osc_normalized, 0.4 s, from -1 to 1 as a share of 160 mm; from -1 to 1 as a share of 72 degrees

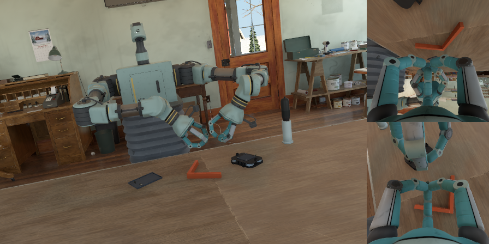R 489 189 873, 18 69 -70, 68 -60 -41, 0, tips 0 -8 131, 8 4 131, -6 3 131. L 497 235 882, -15 -57 -81, 94 17 -29, 12, tips 0 14 133, 12 -7 132, -13 -7 133. Base. Camera 1581 8 1247, -97 9 -24, 13 98 -15

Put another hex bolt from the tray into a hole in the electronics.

[0.020, 0.114, -0.072, 0.005, -0.022, 0.022, 0.99, 0.000, 0.000, 0.000, 0.000, 0.000, 0.000, 0.000, 0.000, 0.000, 0.000, 0.000, 0.000, 0.000, 0.000, 0.000, 0.83, 0.000, 0.000, 0.000, 0.000, 0.000, 0.000, 0.000, 0.000, 0.000, 0.000, 0.000, 0.000]
